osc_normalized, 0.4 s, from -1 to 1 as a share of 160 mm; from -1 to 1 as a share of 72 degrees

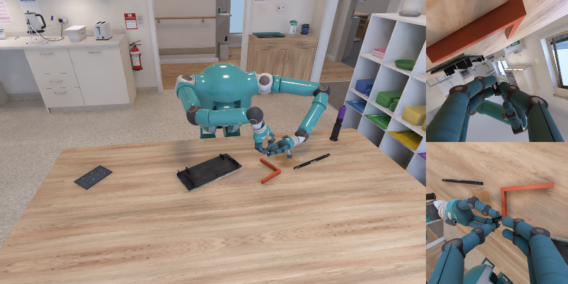R 531 132 900, -24 41 -88, 42 -77 -48, 17, tips 0 -18 145, 12 16 146, -12 16 147. L 515 161 854, 47 -88 -6, 80 40 45, 5, tips 0 12 145, 12 -9 146, -12 -11 147. Base. Camera 1487 -254 1586, -83 11 -55, 13 99 0

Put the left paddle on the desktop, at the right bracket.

[-0.030, 0.047, -0.098, 0.012, 0.049, 0.029, 0.73, 0.000, 0.000, 0.000, 0.000, 0.000, 0.000, 0.000, 0.000, 0.000, 0.000, 0.000, 0.000, 0.000, 0.000, 0.000, 1.00, 0.000, -0.009, -0.008, 0.000, 0.017, -0.006, 0.000, 0.010, -0.004, 0.000, 0.000, 0.000]
